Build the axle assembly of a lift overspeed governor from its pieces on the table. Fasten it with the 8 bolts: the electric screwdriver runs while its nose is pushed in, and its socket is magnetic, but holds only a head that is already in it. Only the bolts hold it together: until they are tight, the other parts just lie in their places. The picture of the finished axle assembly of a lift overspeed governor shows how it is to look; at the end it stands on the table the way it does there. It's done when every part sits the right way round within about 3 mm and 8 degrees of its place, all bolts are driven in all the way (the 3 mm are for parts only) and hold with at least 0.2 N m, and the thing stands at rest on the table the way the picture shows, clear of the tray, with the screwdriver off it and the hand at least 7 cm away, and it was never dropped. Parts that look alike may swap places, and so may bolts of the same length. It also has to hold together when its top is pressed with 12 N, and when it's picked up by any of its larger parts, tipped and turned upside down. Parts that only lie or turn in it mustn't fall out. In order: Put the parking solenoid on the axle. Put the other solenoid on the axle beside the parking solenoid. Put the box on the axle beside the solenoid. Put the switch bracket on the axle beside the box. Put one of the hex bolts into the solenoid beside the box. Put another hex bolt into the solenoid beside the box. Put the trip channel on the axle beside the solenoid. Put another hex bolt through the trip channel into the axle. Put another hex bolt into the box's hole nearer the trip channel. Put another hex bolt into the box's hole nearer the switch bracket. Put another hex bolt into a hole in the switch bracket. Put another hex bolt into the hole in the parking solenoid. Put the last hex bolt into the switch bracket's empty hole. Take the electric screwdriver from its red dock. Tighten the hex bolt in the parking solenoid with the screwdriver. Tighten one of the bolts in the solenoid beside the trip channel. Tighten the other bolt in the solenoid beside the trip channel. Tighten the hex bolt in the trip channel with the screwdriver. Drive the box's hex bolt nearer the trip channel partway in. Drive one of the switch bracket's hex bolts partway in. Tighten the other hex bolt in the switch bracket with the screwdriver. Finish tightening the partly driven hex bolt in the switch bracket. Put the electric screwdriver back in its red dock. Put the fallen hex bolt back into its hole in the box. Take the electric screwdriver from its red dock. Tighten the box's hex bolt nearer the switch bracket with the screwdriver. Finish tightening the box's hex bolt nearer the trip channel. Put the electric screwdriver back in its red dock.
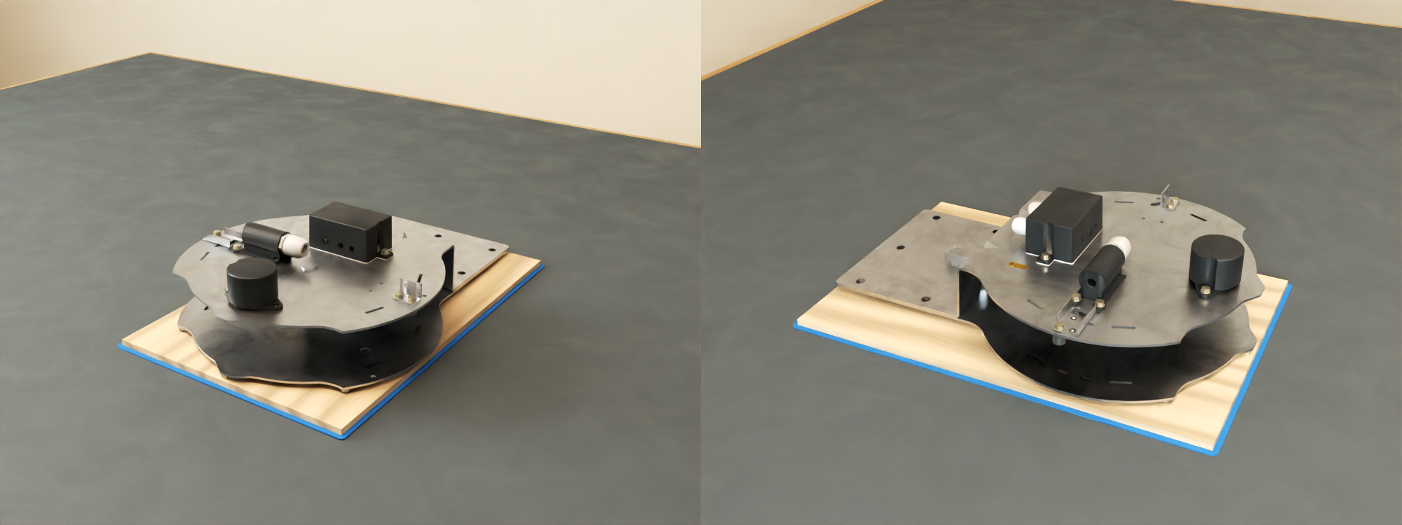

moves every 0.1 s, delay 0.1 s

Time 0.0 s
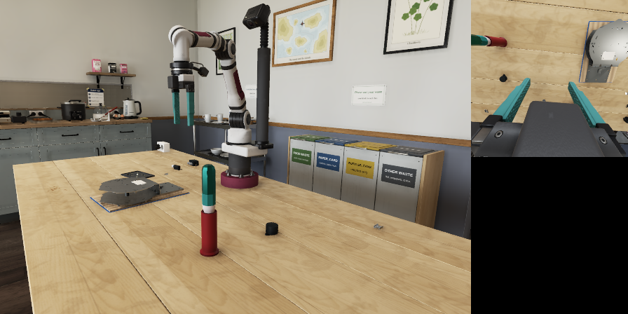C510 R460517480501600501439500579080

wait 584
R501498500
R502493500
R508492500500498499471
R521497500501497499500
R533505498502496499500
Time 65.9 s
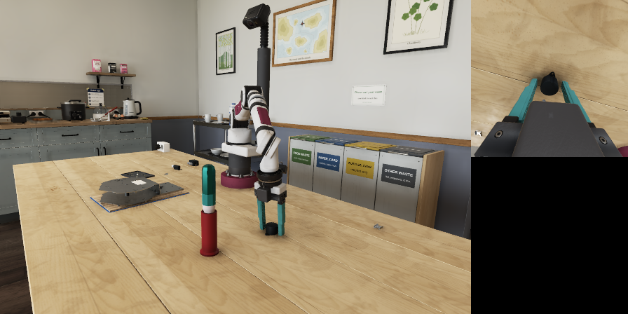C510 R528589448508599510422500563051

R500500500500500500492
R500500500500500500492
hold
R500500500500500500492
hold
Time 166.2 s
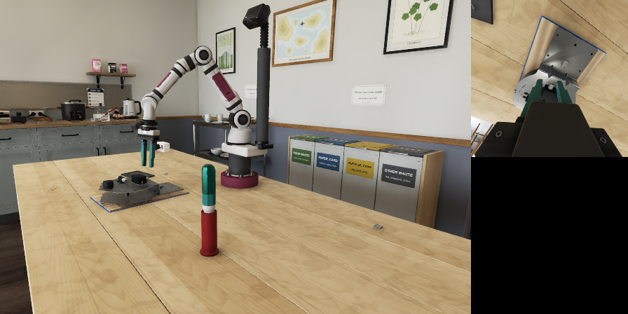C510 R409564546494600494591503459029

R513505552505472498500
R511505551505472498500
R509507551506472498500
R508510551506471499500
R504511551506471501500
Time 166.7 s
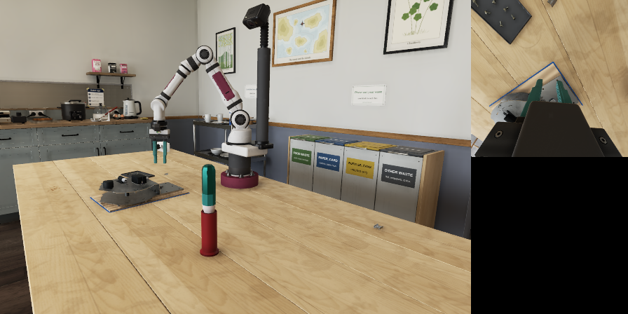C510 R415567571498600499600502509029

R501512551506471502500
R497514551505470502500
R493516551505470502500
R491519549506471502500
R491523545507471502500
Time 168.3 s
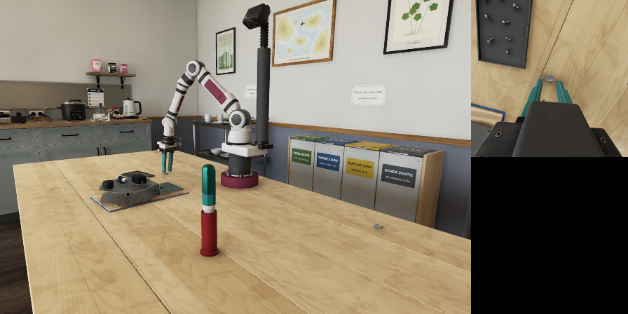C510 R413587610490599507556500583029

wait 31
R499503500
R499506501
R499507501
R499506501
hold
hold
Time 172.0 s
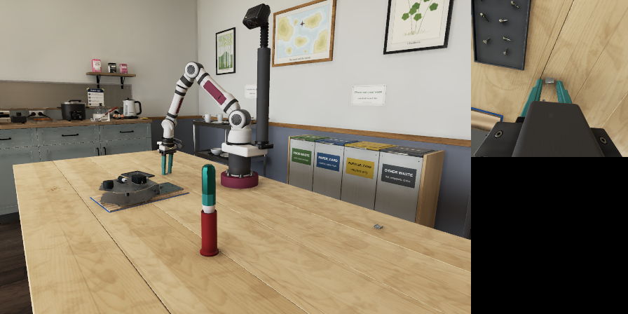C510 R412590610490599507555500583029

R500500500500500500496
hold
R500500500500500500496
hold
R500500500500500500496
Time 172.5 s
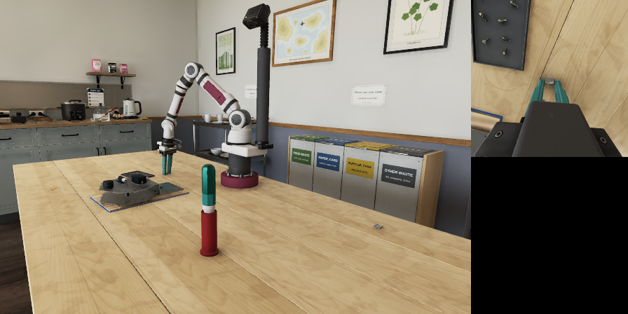C510 R412590610490599507555500583021

hold
R500500500500500500496
hold
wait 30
R500498500
R500494499
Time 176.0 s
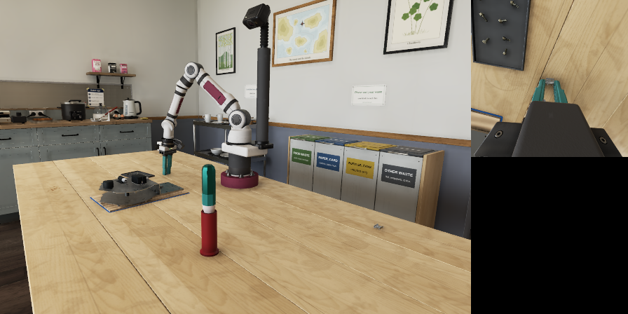C510 R412590610490599507555500583017

R501492499498501498500
R501493500495503496500
R502495500491504493500
R504497498488505490500
R507497496485507487500
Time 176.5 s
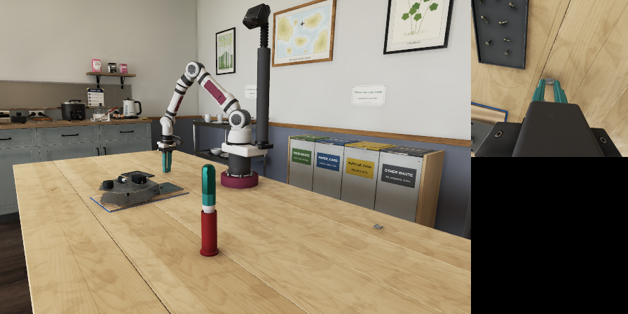C510 R413587610495600501559502581017

R511497495481510484500
R513497494478511482500
R514497493476511481500
R515498492476512481500
R517499492476512480500
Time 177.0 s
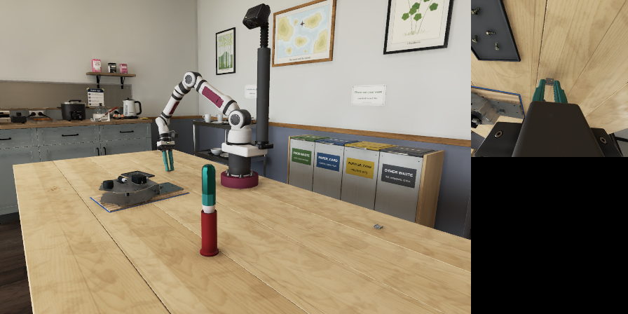C510 R417584608521591465573510567017

R517499493476512480500
R515500494477511481500
R513501495480510483500
R509502496484508487500
R505502497488506491500
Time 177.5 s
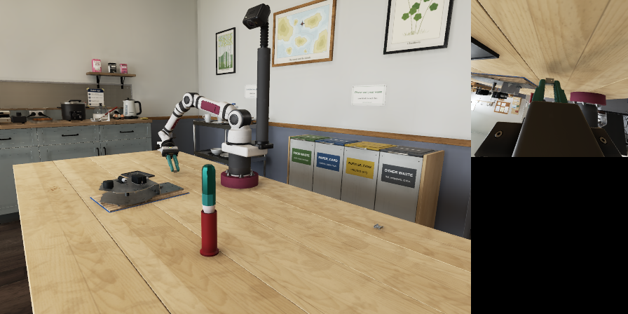C510 R424583605535558427588506547017

R503502498492504493500
R502502499494503494500
R502502500495502495500
R501504499496502497500
R500507499497501498500
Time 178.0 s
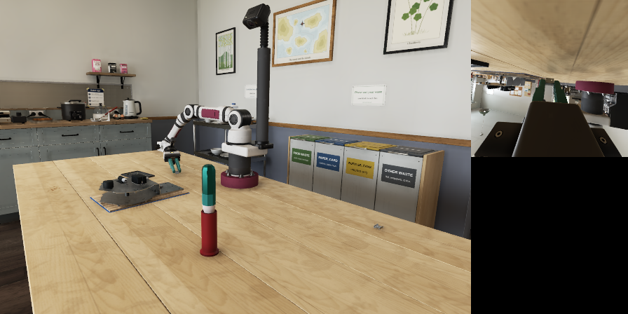C510 R426584604536542417592501540017

R500508500
R500506500
R501504500
hold
hold
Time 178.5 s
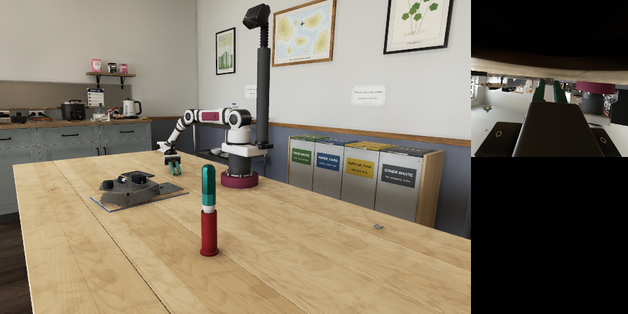C510 R426587604536538415592500539017

hold
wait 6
R500500500500500500515
R500500500500500500510
hold
hold
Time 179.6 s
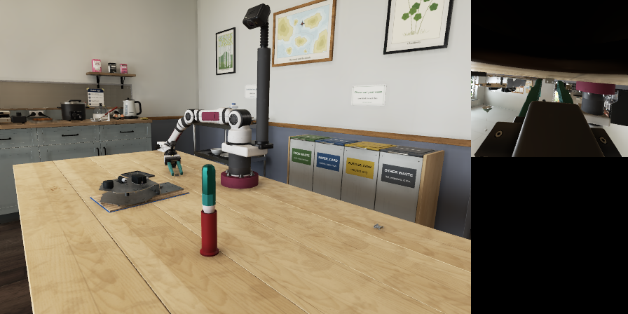C510 R426587604536538415592500539032

hold
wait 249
R499496500
R499492500
R500491500502501499500
R500492500504501498500
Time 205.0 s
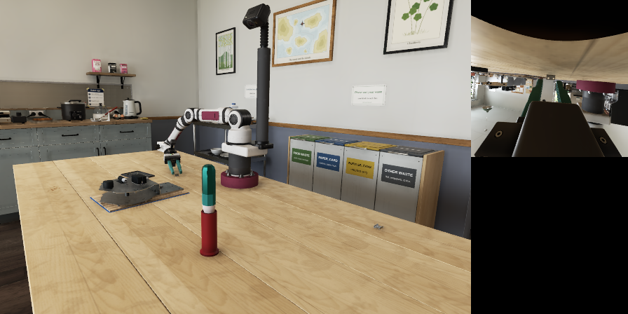C510 R426585604536539415592500539027

R500494500508502495500
R499496500512503492484
R499497500517505489500
R499498501521507487500
R499497501524510486500
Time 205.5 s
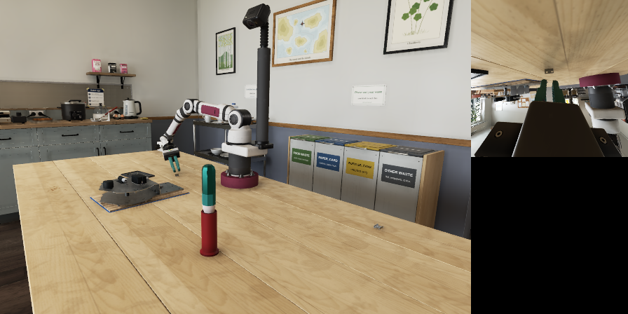C510 R425583604537552423593479530011

R498497501527511486500
R497498502528512487500
R497499502528514488500
R497499502528515489500
R497499502527516490500
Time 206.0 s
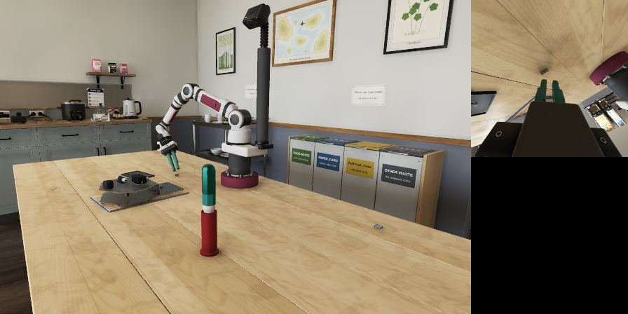C510 R424583605537575446587451492011

R497499502527517491500
R497500501527517493500
R497501501527517494500
R498501502527517496500
R498502502526518498500
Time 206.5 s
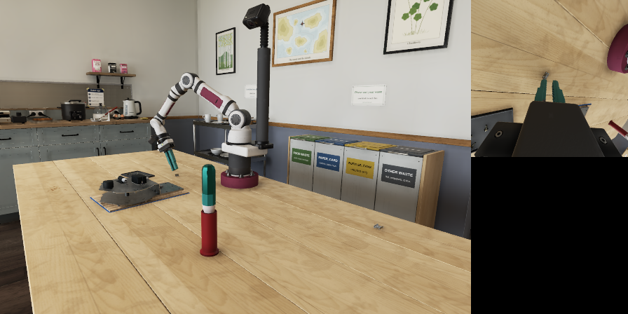C510 R423584607538590477569456443011

R498502501525518499500
R498502500522516500500
R499502501519514501500
R499502501516511501500
R499502500513509501500
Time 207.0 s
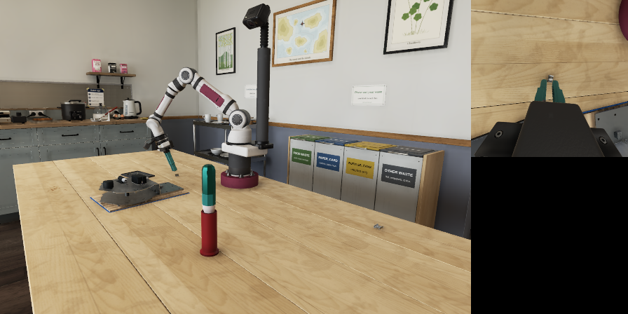C510 R423585608536593504548486413011

R500502500510507502500
R500502501508506502500
R501504501505504501500
R502506501
hold
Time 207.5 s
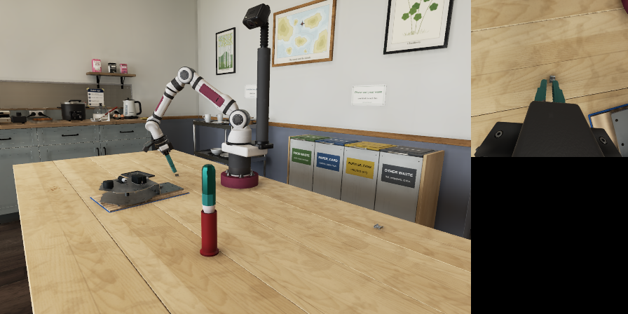C510 R423586609535593515539500408011

hold
hold
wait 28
R501503500
R503506500
R503506501
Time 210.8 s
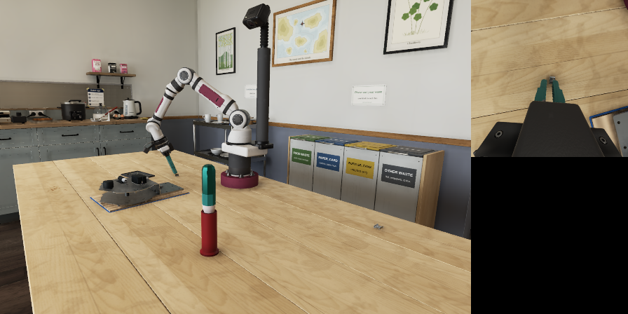C510 R423587609535593515539500408011

R503505501
R502503500
hold
hold
R500500500500500500497
hold
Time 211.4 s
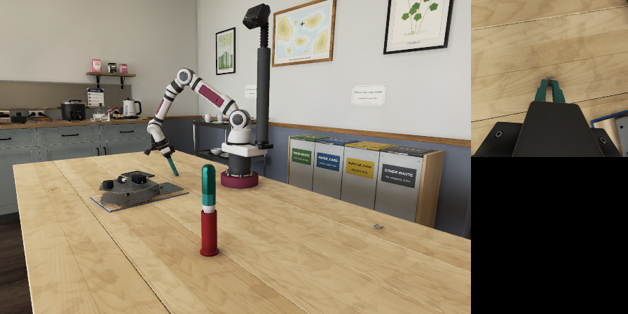C510 R424589609535593515539500408011

hold
R500500500500500500497
hold
hold
hold
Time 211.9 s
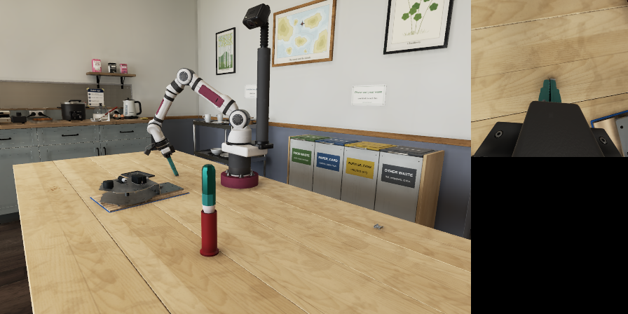C510 R424589609535593515539500408001

hold
hold
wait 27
R499496500
R499493500500498499500
R499493500499493497500
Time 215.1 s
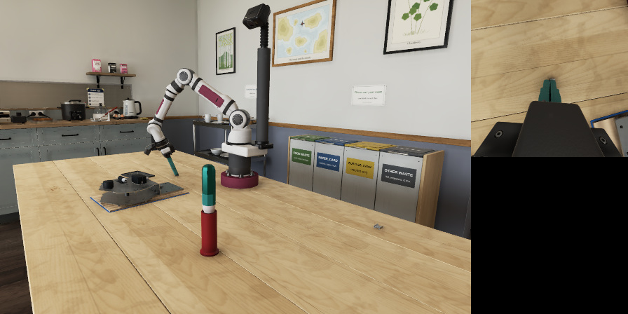C510 R424589609535593515539500408001

R500495500499487495500
R501496500498481492500
R501495500498476489500
R501495500497472486500
R501496500496470485500
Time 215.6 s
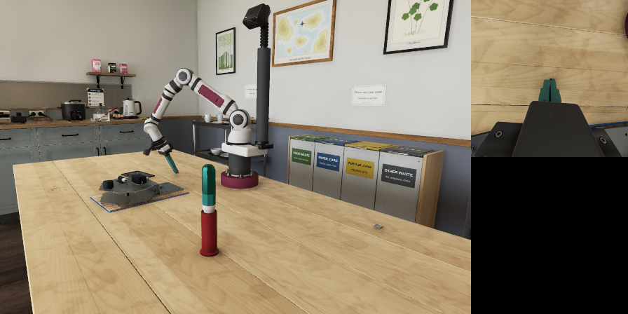C510 R424586609540589522562492422001

R501496500496469484500
R501496499496469484500
R501497500496469483500
R501497500496470482500
R501497500496470481500
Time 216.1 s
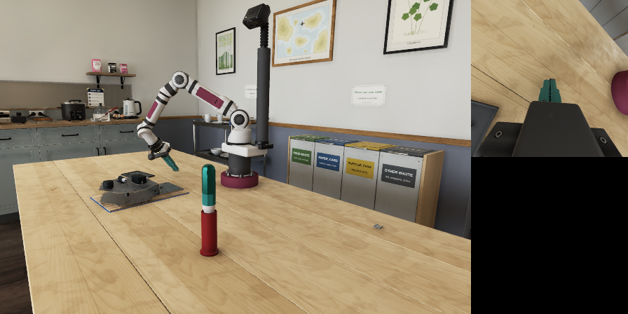C510 R424584607547578541588465468001

R501498500495471481500
R501499499495471481500
R501499499496471480500
R501498499497472479500
R501498500497472479500
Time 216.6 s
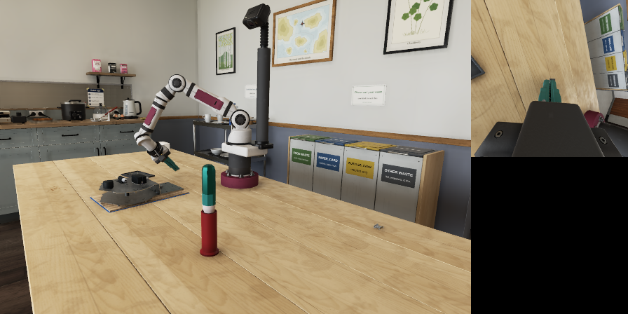C510 R426584606544566560573434518001

R501498500497472479500
R501499499497473478500
R501499499497473477500
R501500500498473477500
R501500500499474477500
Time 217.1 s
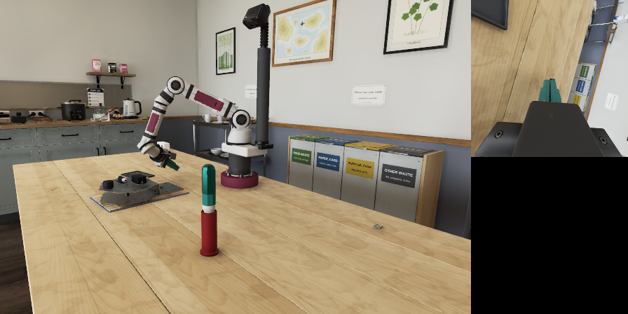C510 R427583606533554577524416549001

R501500500499475476500
R501501499500474476500
R501502499501474476500
R501502499501475476500
R501501500502476475500
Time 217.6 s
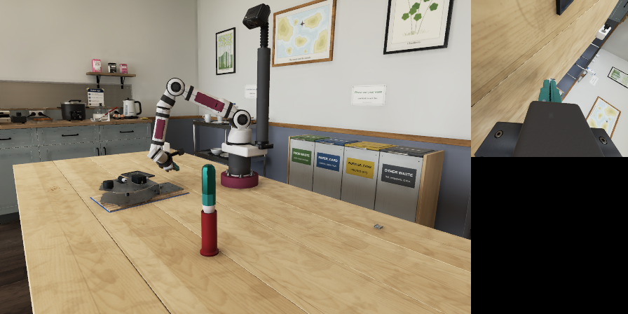C510 R429583606514545588462420546001

R501501500503475475500
R501502499503475475500
R501503499504476475500
R501504500505476475500
R500504500505476476500
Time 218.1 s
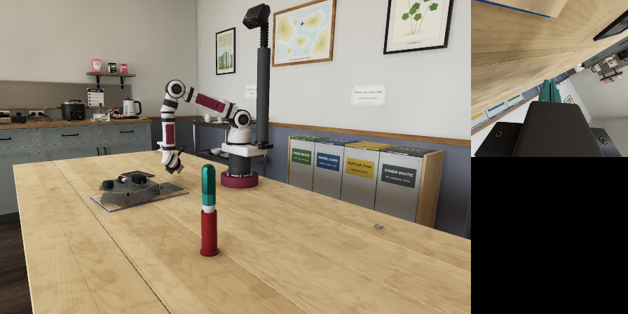C510 R430583607492538592416448514001

R500504500505477477500
R501504499505480480500
R501503499505484484500
R500502500504488489500
R500502500503491492500
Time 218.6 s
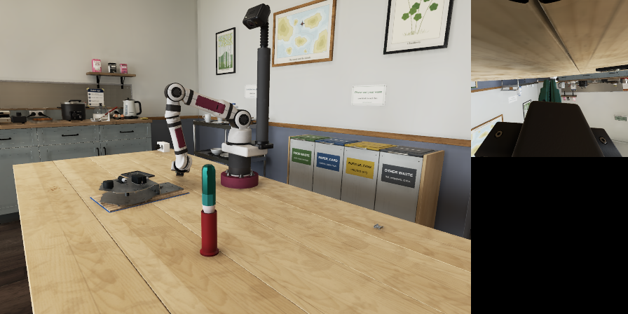C510 R430584607471537588404486475001

R501503500503493493500
R500503500502494494500
R500504500501496496500
R500506500501498497500
R500506500501499499500
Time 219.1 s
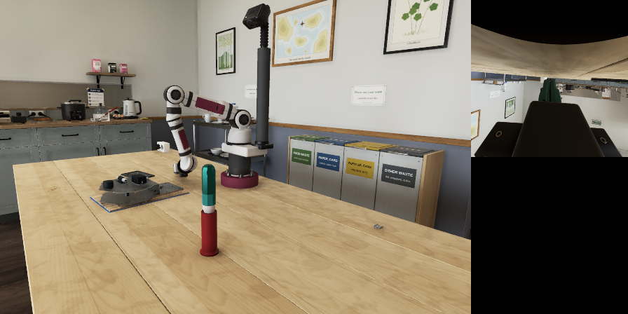C510 R430586607465537586407499462001

R500505500
hold
hold
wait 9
R500501500499500500510
hold
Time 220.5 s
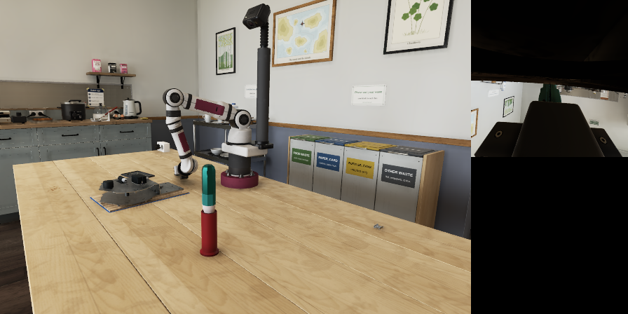C510 R430587607464537586408500462001

hold
hold
hold
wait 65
R501499498
R502496495
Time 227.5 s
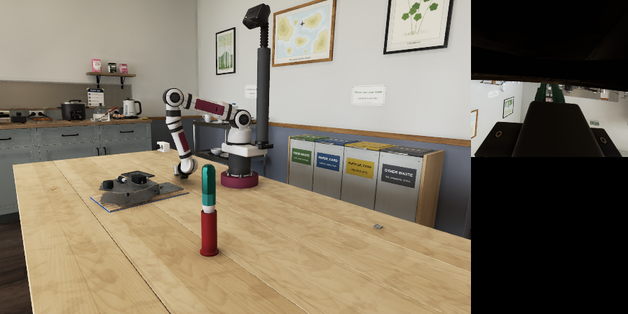C510 R430588607464537586408499462011

R502494493
R502493493500502500500
R502493496499507500500
R500494499497513501500
R499494501495519502500
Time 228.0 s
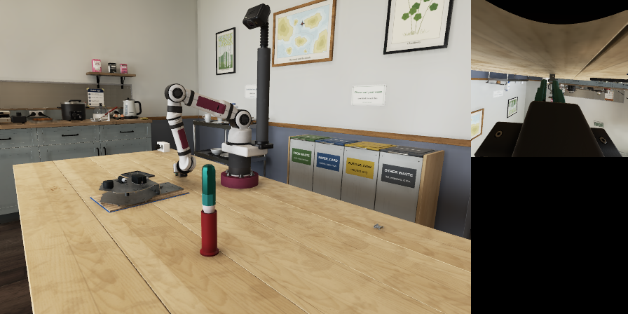C510 R431584604470538587405499468011

R497494501493524503500
R496494501492529504500
R495494502492531504500
R494495503492532503500
R494497503491532503500
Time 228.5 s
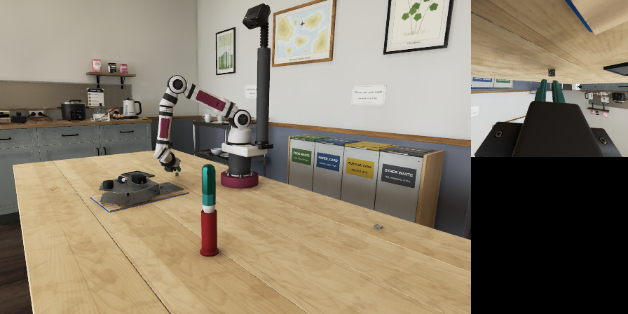C510 R429581604511550586402492518011

R495498503491532504500
R495499503492532504500
R495500503492531504500
R496501503492531504500
R497502503493528503500
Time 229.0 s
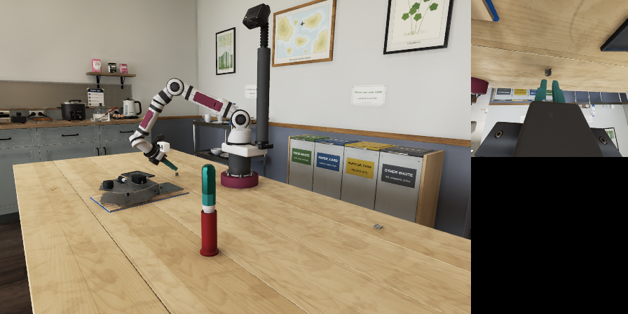C510 R426581605549563561426493567011

R497502502494523503500
R498503502495518502500
R499503501496513502500
R500504501498509501500
R501505501
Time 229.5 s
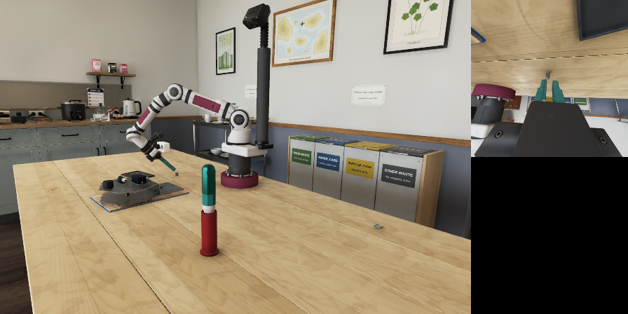C510 R425582605565571529460499591011

R502505501500501500500
R501503501
hold
R500500500
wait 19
R500501500
R502505500
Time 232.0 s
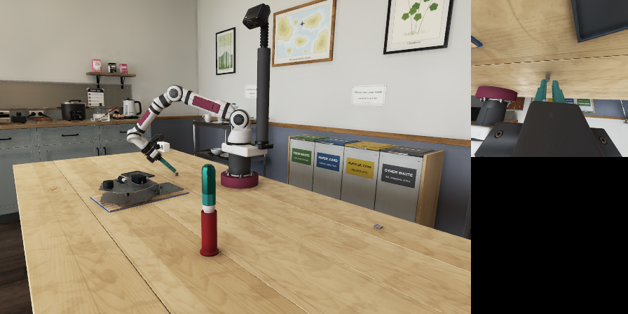C510 R425584605565571527462500592011

R503509501
R503510501
R503508501
hold
hold
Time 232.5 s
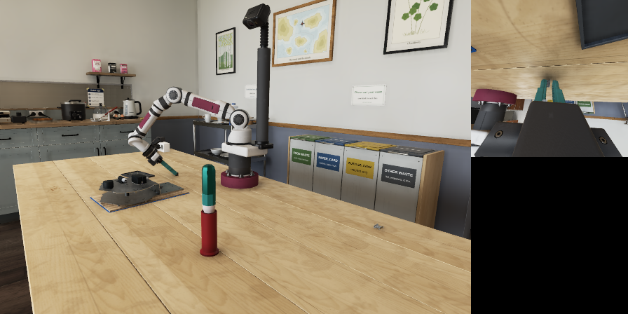C510 R426588605566570527462500592011

R499500500500500500497
hold
hold
R500500500500500500497
hold
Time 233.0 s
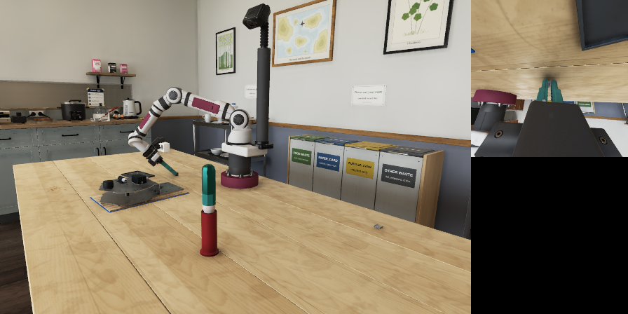C510 R426588606565570527462500592006

hold
hold
hold
hold
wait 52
R500497500
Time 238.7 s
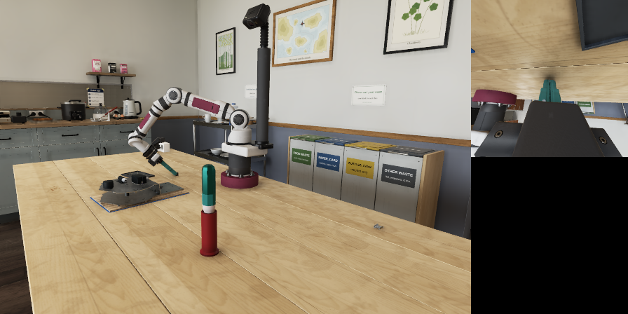C510 R426588606566570527462500592000

R500492500
R501485494502502504500
R504479484506504511500
R506477473510507517500
R508479462511509520500
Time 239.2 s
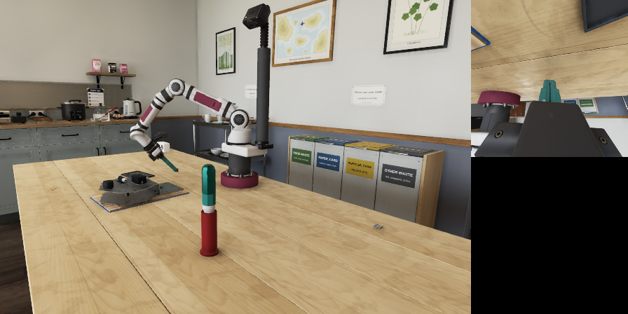C510 R427581601558576530466490593000

R510482454511510521500
R512483451510511522500
R510486450509511522500
R507489450508512522500
R503490449507512522500
